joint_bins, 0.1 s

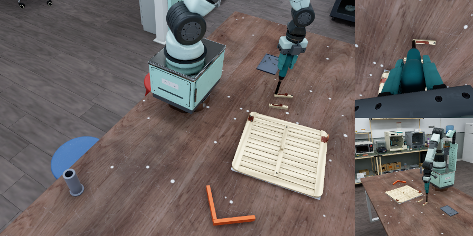R joints -50 34 -14 119 15 29 76, 327 226 171, 0 -2 -100, 78 63 -1, 34. Camera 485 -837 903, -37 57 -73, 84 54 0

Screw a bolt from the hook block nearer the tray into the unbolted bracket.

128 128 128 128 128 128 128 0
